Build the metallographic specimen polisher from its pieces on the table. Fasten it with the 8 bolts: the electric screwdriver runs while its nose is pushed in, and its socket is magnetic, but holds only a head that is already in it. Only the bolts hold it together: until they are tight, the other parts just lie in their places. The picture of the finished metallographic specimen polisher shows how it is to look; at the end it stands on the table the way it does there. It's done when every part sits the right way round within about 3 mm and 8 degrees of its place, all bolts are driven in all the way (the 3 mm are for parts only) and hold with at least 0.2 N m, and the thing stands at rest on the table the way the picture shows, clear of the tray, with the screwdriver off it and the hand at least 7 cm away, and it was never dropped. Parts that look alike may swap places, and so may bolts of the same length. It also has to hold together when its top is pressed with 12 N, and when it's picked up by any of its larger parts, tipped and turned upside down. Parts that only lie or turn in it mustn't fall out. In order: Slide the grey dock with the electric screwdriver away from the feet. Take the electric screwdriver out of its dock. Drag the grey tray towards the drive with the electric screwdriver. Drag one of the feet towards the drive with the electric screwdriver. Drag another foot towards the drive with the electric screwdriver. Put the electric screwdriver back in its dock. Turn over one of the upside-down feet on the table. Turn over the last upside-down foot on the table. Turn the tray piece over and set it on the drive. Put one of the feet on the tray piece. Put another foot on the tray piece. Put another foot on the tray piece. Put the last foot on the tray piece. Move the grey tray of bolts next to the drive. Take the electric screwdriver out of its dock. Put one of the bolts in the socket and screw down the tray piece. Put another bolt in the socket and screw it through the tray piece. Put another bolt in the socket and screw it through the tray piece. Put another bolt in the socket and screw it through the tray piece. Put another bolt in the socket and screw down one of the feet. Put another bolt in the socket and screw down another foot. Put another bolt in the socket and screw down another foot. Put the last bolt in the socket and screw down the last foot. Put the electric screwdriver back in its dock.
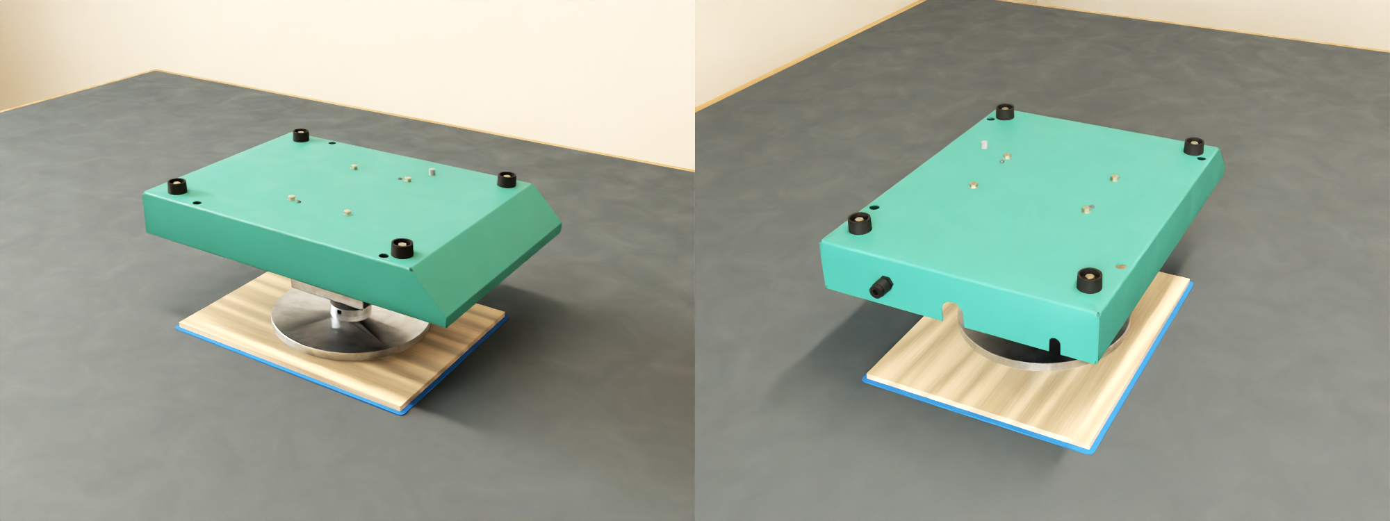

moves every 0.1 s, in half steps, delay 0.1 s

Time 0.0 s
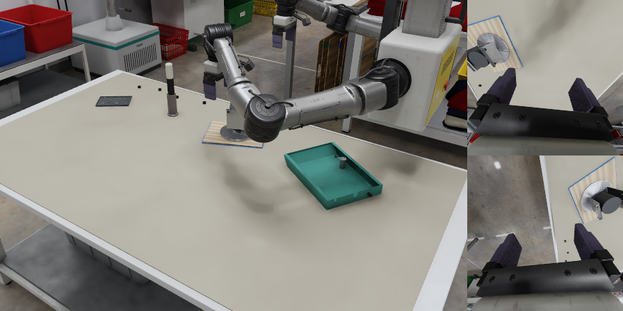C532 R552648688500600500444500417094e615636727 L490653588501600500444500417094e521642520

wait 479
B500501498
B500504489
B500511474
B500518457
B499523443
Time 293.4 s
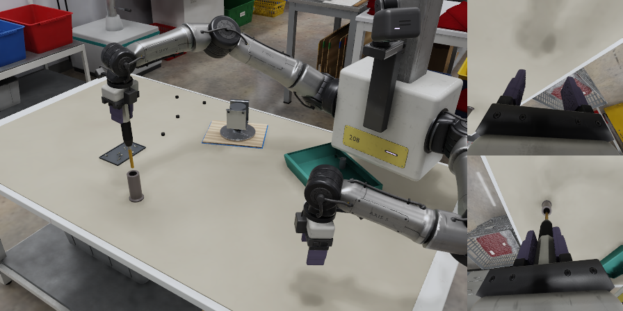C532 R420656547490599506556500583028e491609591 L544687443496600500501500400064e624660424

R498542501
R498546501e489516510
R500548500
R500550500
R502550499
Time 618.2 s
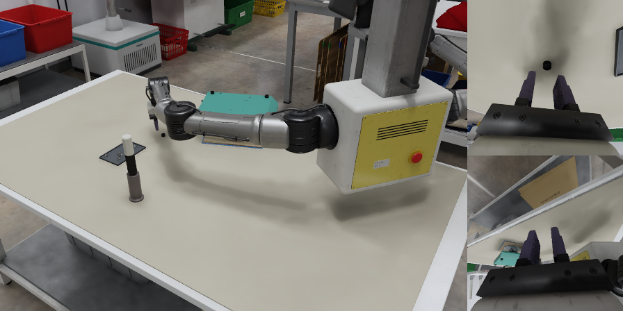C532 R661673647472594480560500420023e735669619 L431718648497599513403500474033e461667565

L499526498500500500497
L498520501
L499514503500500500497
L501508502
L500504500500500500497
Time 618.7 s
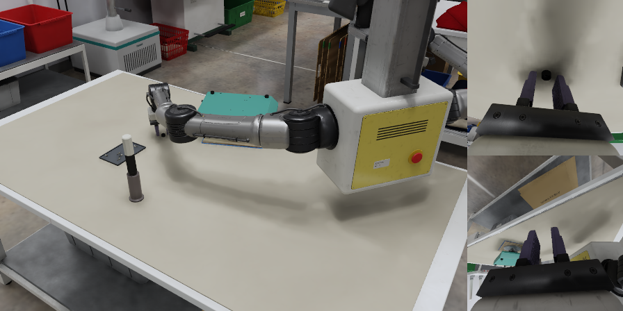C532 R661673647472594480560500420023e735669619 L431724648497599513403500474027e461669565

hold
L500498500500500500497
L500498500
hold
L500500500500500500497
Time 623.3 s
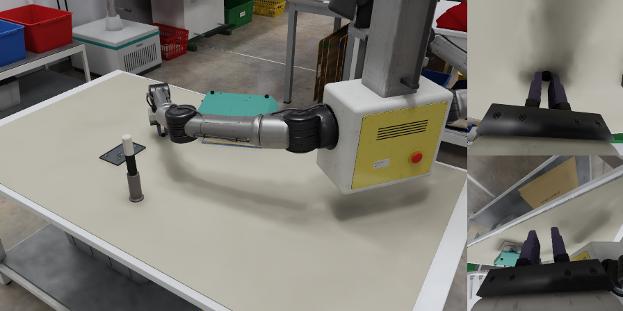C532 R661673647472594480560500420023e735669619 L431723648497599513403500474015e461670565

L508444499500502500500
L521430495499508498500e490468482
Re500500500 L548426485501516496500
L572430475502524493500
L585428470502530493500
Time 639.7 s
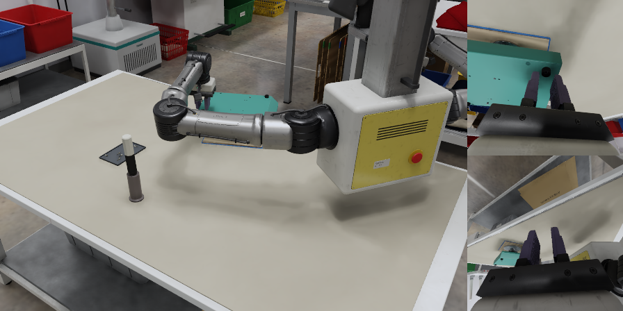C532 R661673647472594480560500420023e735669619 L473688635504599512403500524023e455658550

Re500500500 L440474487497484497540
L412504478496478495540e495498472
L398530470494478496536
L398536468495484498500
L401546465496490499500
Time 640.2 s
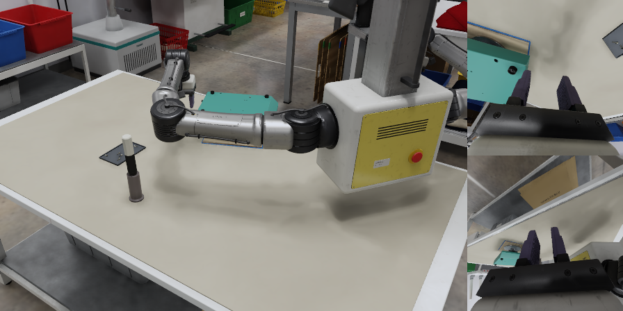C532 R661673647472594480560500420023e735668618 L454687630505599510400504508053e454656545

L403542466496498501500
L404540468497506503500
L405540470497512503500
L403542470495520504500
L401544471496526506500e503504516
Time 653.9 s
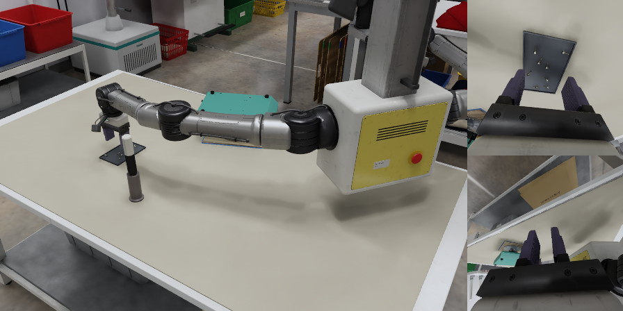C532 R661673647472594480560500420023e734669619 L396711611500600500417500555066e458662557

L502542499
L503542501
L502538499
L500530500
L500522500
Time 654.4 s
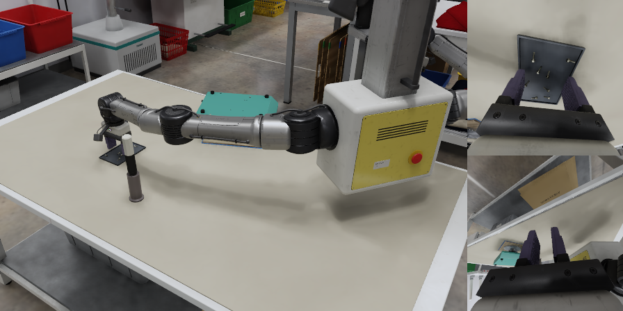C532 R661673647472594480560500420023e734669619 L396721611500600499417501556066e458667559

L501516502
L500512500
L500508500
hold
hold
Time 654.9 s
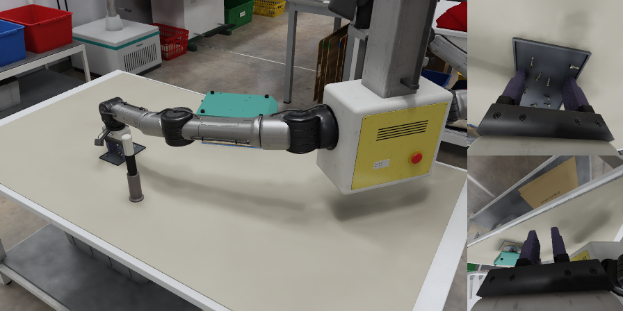C532 R661673647472594480560500420023e734669619 L396725611500600500417500556066e459669559

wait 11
L500500500500500500528
hold
hold
hold
hold
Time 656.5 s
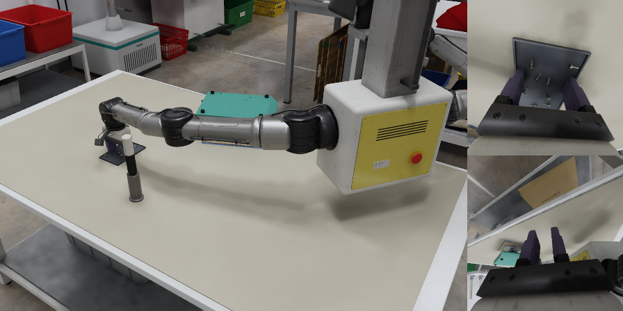C532 R661673647472594480560500420023e734669619 L396725611500600499417500556070e459669559

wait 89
L500498500
L499492498
L499482498
L501462497500502500500
L506446500500506500500
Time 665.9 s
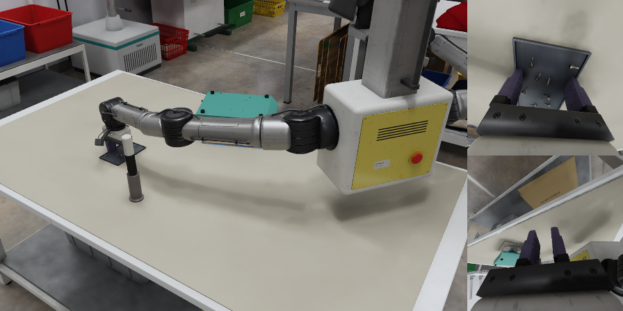C532 R661673647472594480560500420023e734669619 L396724611500600499417500556073e459669559

L521440495500518500500e480468443
Re503494497 L543440489500530500500
L557440482500536500500
L562438485502538499500
L561454485501540497500
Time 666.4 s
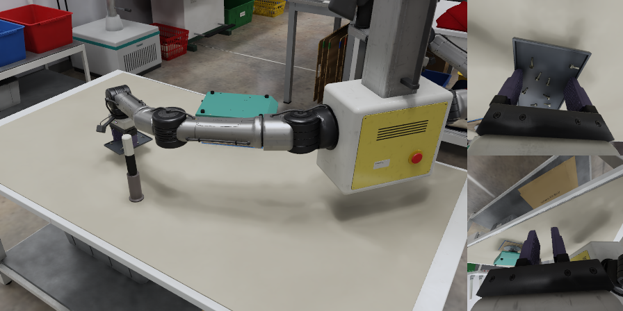C532 R661673647472594480560500420023e735668619 L405711608499600498429500571073e454661543

L559468486501540497500
L561488481501540497500
L564502478502542499500
L567508479500542500500
L569508480499542498500
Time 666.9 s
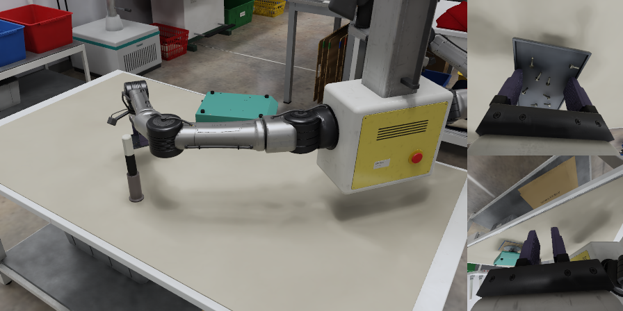C532 R661673647472594480560500420023e735668619 L422706603499600499460500592073e453659528

L568508483499540498500
L566510481501540497500
L566512481501542497500
L565510480499542498500
L566508481499542498500
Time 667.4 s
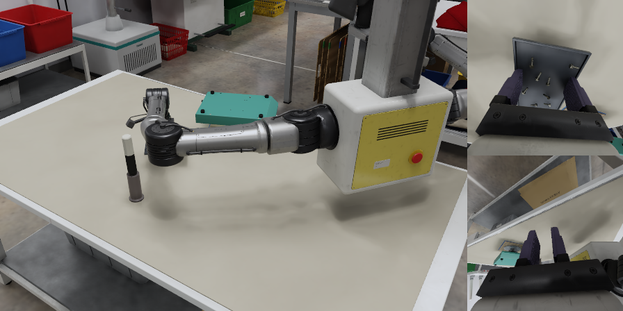C532 R661673647472594480560500420023e735668619 L440710598499600499496500600073e454659517

L564510484502540499500
L566510483502542499500
L566508481499542498500
L566506481499540498500
L567506481499540498500
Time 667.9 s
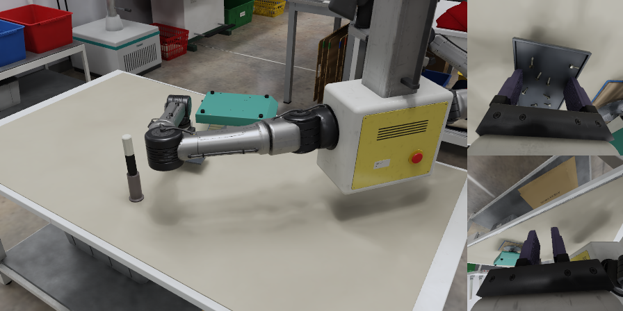C532 R661673647472594480560500420023e735668619 L458714593499600500534500594073e455659511

L568508483499540498500
L566510483499542498500
L564510484500542500500
L562508483500540500500
L555512483499536498500
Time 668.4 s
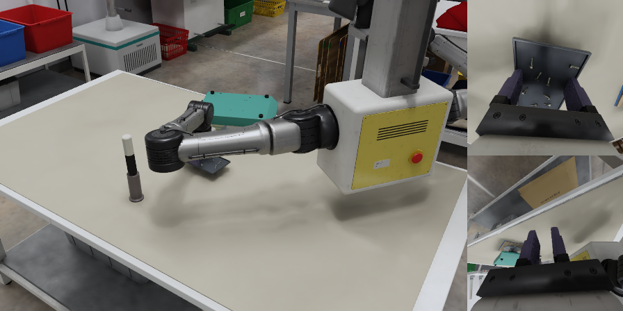C532 R661673647472594480560500420023e735668619 L475718588499600501567500574073e455659510

L542516486499528498500
L523522492497516499500
L506522498
L498516501
L496508499500500500500
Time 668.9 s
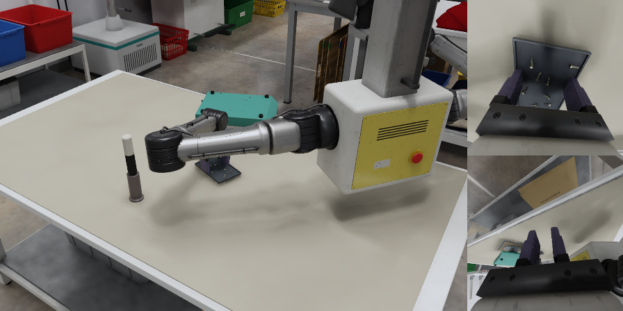C532 R661673647472594480560500420023e735668619 L485724585500600500581500559073e455660511

L496504499
L496504499500500500490
L496504499500500500490
L496506499500500500490
hold
L497504499500500500490
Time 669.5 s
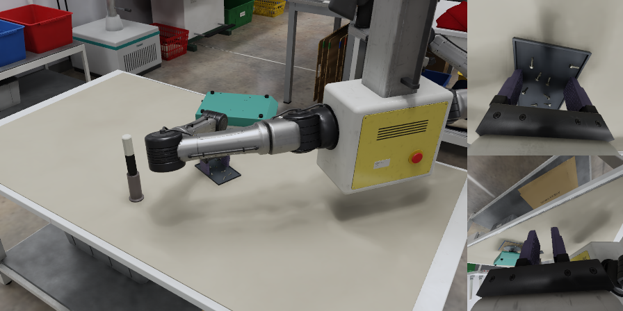C532 R661673647472594480560500420023e735668619 L485725585500600500581500559071e455661511

hold
hold
hold
hold
hold
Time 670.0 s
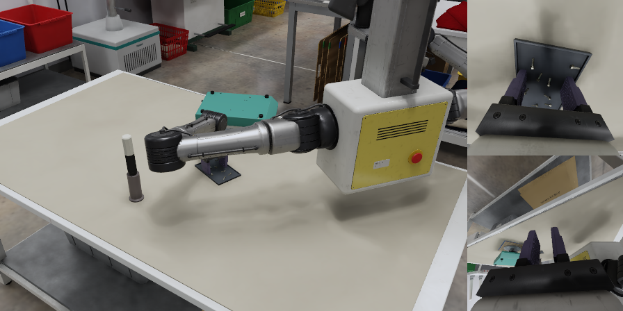C532 R661673647472594480560500420023e735668619 L484725585500600500581500559061e455661511

hold
hold
L500504500500500500504
hold
hold
hold
L500504500500500500504
L499504498500500500497
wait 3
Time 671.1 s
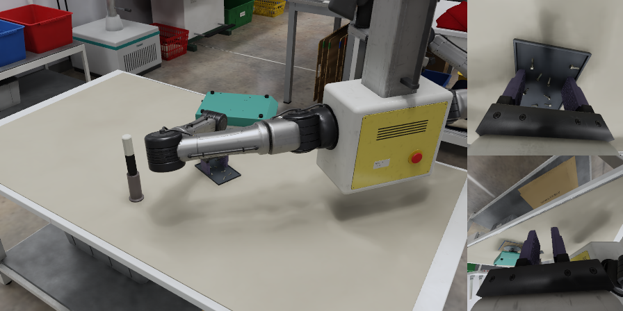C532 R661673647472594480560500420023e735668619 L484725585500600500581500559064e455661511

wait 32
R500500500500500500537
L499496498
L501484497
L501470497
L500464500
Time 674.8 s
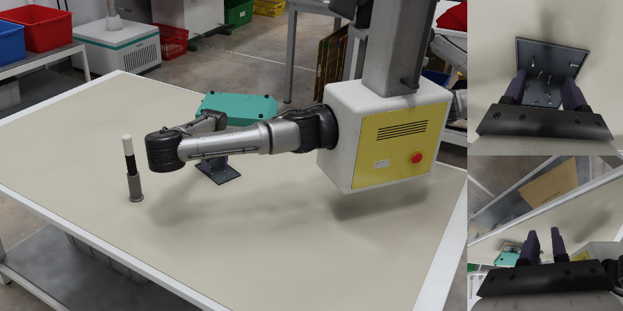C532 R661673647472594480560500420026e735669619 L484723585500600500581500559062e455660511

L500468500
L500478500
L500488500
hold
hold
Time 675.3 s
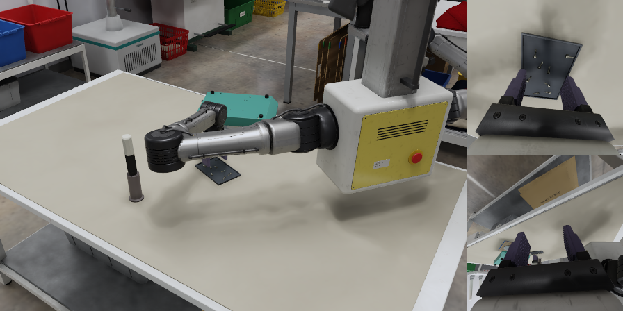C532 R661673647472594480560500420060e735669619 L484717585500600500581500558062e455659509

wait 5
R500498500 L500498500
R500490500e500490500 L500490500e499488503
R500476500e500474500 L500476500e499474503
R500462500e501460497 L501462502e499460503
R500452500e502450499 L501452502e501450502
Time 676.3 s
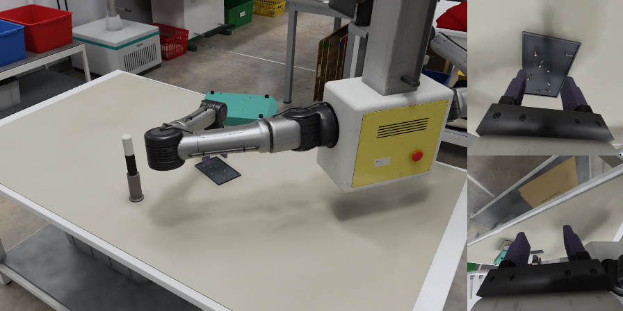C532 R661671647472594480560500420060e734666619 L484714585500600500581500559062e455656509

R500442500e500440500 L500442500e500440500
R500436500e500434500 L500434500e500432500
R500432500e499432498 L500428500e500426500
R500432500e499430498 L499422498e500420500
R500436500e499434496 L499420498e499418498
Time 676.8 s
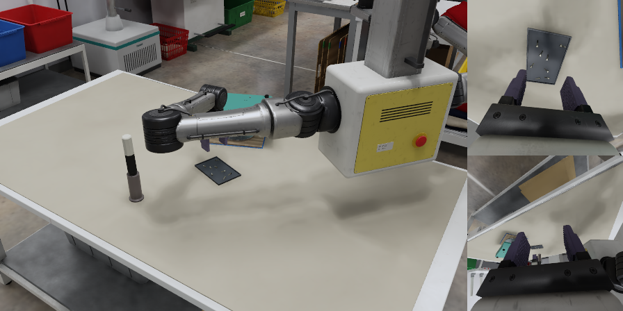C532 R661655647472594480560500420060e735650619 L485700585500600500581500558062e455643510

R500442500e499442496 L497426499e501420497
R500450500e499450496 L497438497e501426497
R500462500e499462496 L499458496e501442497
R500478500e497478497 L501478496e501458497
hold
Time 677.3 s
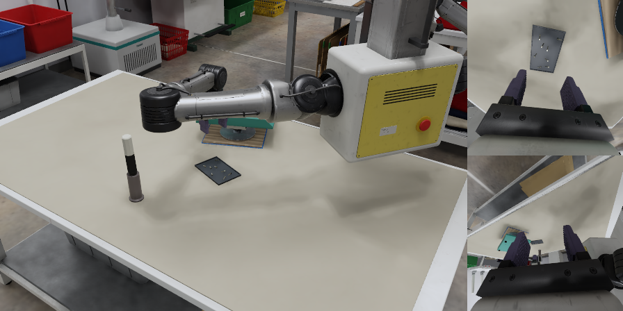C532 R661641647472594480560500420060e735636619 L484684585499600500581501559062e455628510

hold
hold
hold
hold
hold
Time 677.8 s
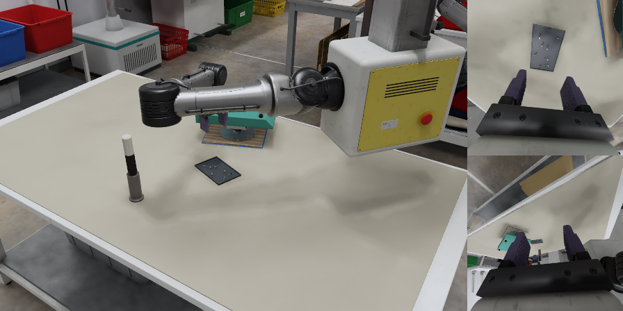C532 R661640647472594480560500420060e735635619 L484683585499600500581500559062e455625509

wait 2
B500500502
B500500510
B500501523
B499501538
B498501552
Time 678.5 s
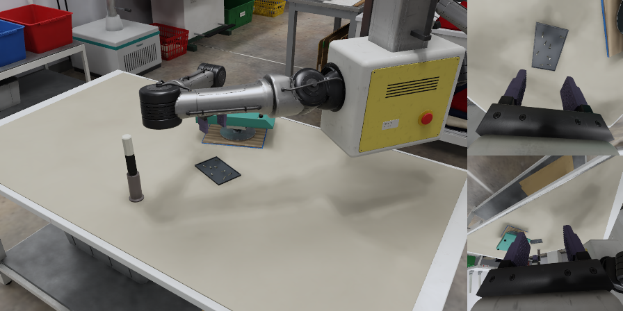C532 R658640649473594479562500422060e732635623 L483683581499600500579500561062e456625505

L499500498 B499502562
B499503569
B499502574
B499502575
B499502573
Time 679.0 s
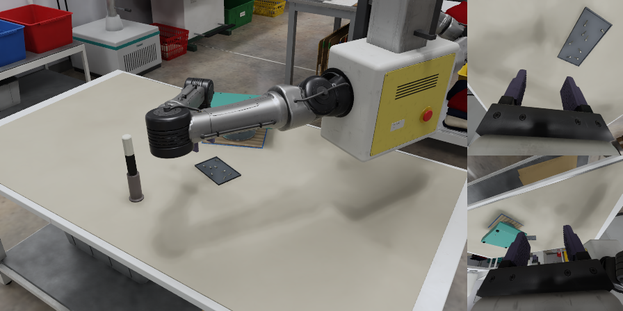C532 R630640656478594473578500438060e709635648 L475683551499600500563500577062e466626470

B499503567
B499502558
B499502548
B500501534
B500501519
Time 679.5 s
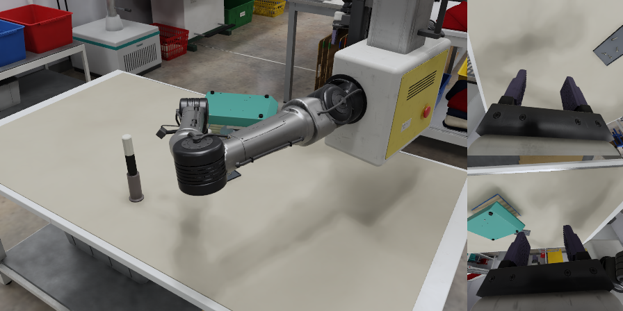C532 R601640657485594469591500458060e679635668 L475683519499600500544500590062e485626439

B500500509
B500500512
B500501526
B500502542
B500502554
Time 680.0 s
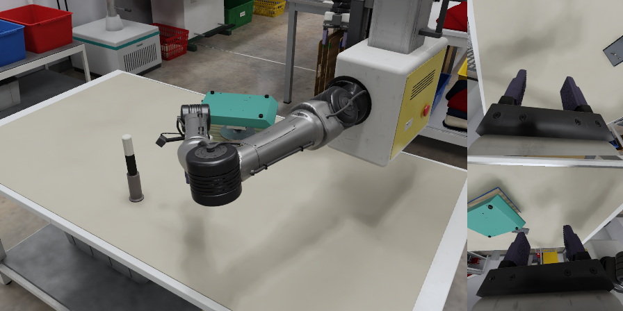C532 R593640657487594468593500464060e670635673 L476683511499600500537500593062e491625431

B500502564
B500503571
B500503574
B500503574
B500502571
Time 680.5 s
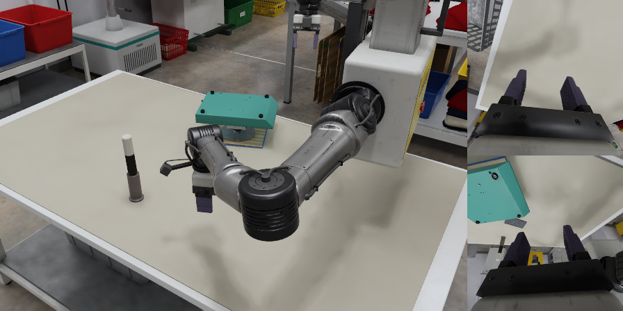C532 R563640650495594466599500487060e635635683 L485683480499600500515500599062e518626406

B501502564
B501502555
B500502542
B500501528
B500500514
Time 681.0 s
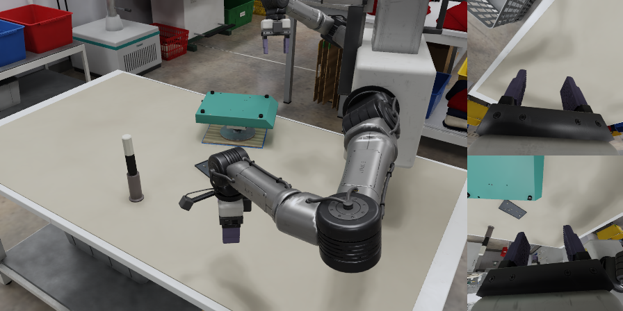C532 R538640637503594466600500509060e600635685 L498683454499600500493500600062e548626390

B500500509
B500500517
B501501532
B501502547
B501503559
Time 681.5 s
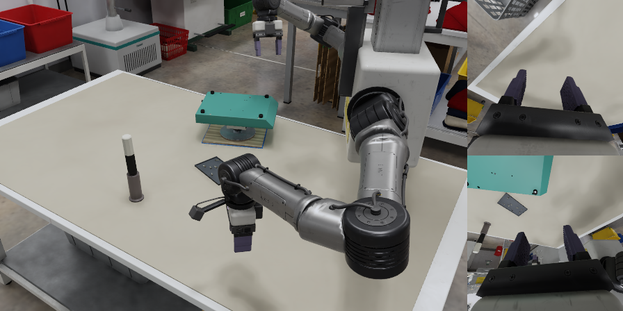C532 R531640632505594466599500516060e590635685 L504683447499600500485500599062e558625386

B501502567
B501502573
B501502575
B502502574
B502502568
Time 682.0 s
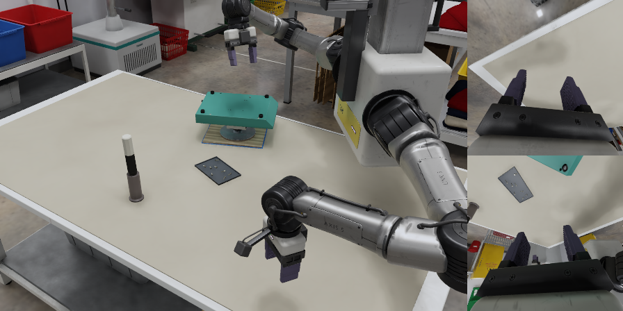C532 R508640610513594469592500539060e552635676 L528683424499600500462500592062e594626378

B502502560
B501502550
B501501538
B501500523
hold
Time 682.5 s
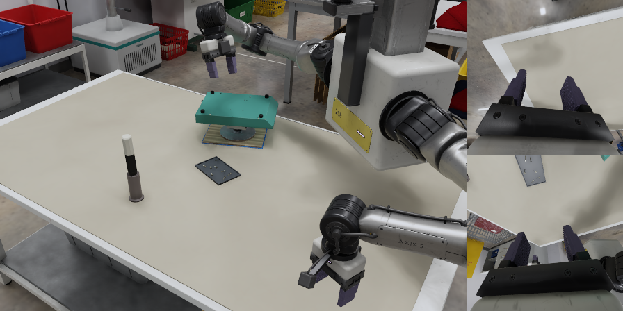C532 R493640588520594472582500558060e523635661 L551683410499600499444500583062e625626379

hold
hold
hold
hold
hold
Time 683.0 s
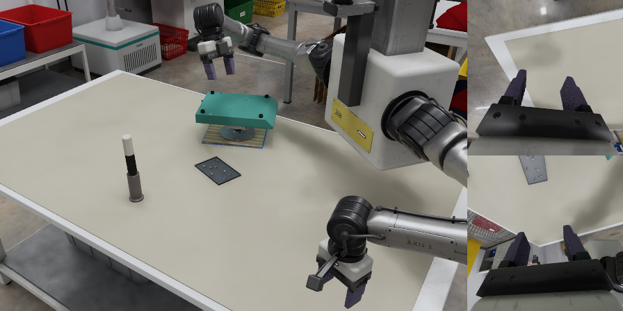C532 R492640587520594472581500559060e521635660 L552683410500600499442500582062e627625379

hold
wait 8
R494502496499502498500
R482504489499504496500
R468506481497506492500e476506481
R454510471497510491500e468504475 Le500500500
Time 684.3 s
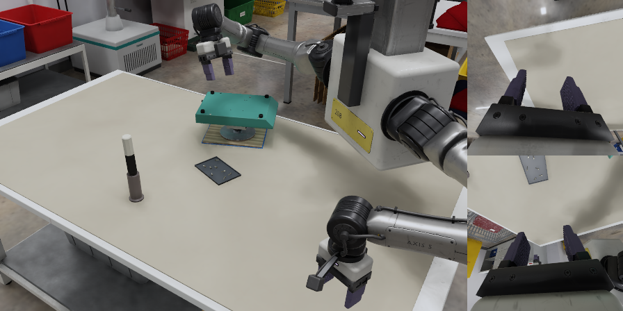C532 R490640586521594471582499558060e519636659 L552683410500600499442500582062e627625379

R443516463496514489500e458504466
R433520453500516487500e448508454
R426520445502518487500e440498444
R418526435506518485500e438492437
R415530432510520486500e435484427
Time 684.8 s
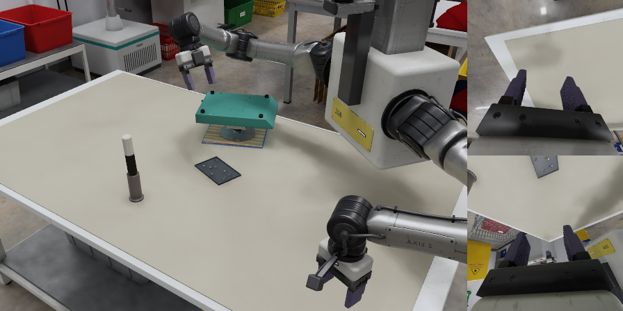C532 R475644575527591467588491547060e507637649 L552683410500600499442500582062e627625379

R414528428518524490500e436472419
R414530428523526494500e439466415 Le500502500
R414526430525526498500e444454412
R416520442528526503500e452448411
R420508452532528508500e461438412 Le502502499
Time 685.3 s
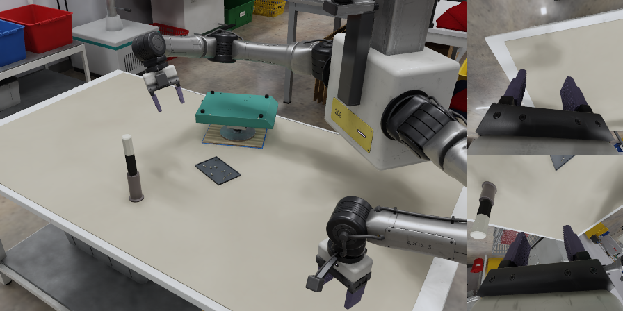C532 R453652557530592476594476525060e491630627 L552683409500600499442500582062e627625379

R421502462534528513500e470436415
R426492475533528516500e479440421 Le504520501
R432474486530528519500e488434428
R438470492527524522500e494440439
R448468497522520522500
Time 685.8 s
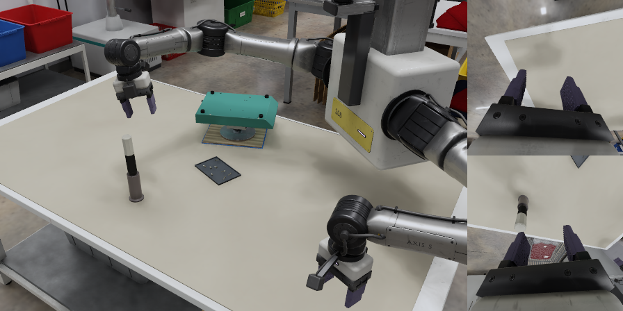C532 R433651548516599498598484495060e484613605 L552683410500600499442500582062e627626379

R458466502519518519500e501458460
R470474504513514514500
R482480502508508510500
R492494501
hold
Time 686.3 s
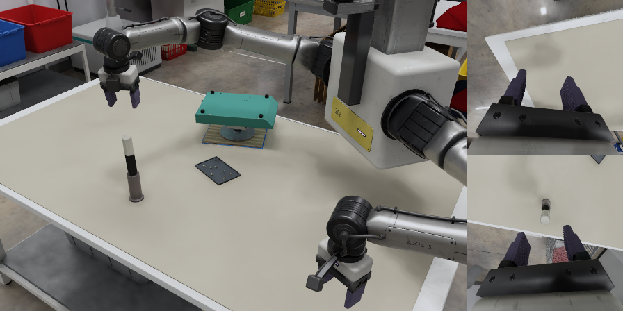C532 R423644548503599512598500479060e483604596 L552683410500600499442500582062e627625379

R500500500
hold
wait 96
R500500500500500500503
R500510500500506500500
R502524499500514500496
